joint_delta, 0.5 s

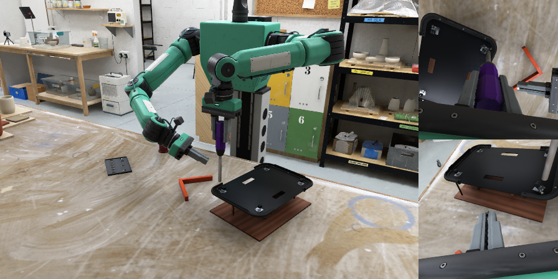R joints 62 11 -78 65 -56 54 -78, 616 152 128, -23 86 -45, 97 26 0, 2. L joints 101 37 -104 77 -80 84 35, 702 261 269, 0 0 -100, -6 -100 0, 29. Torso joints 659. Base. Camera 1541 709 650, -80 -47 -38, -51 86 1

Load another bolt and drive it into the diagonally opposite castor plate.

R500500500500500500500502 L505500502499503506504490 B500500500
